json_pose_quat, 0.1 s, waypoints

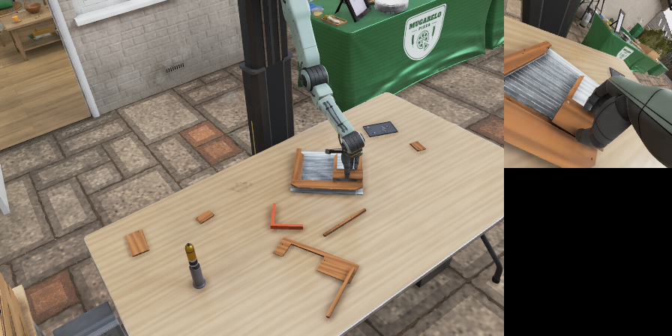R 488 -67 70, 2 -2 -100, -65 76 -3, 46, tips 19 22 148, 27 85 150, 5 89 150, -16 82 145. Base. Camera 1495 -1218 1331, -65 43 -63, 61 79 -10
{"arm": {"position": [0.488, -0.067, 0.070], "rotation": [0.008, -0.345, 0.938, -0.015], "gripper": 0.046, "thumb": [0.019, 0.022, 0.148], "index": [0.027, 0.085, 0.150], "middle": [0.005, 0.089, 0.150], "ring": [-0.016, 0.082, 0.145]}, "base": [0.000, 0.000, 0.000]}

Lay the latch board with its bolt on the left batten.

{"arm": {"position": [0.487, -0.064, 0.059], "rotation": [0.008, -0.352, 0.936, -0.015], "gripper": 0.032, "thumb": [0.021, 0.038, 0.146], "index": [0.027, 0.075, 0.147], "middle": [0.005, 0.083, 0.148]}, "base": [0.000, 0.000, -0.001]}
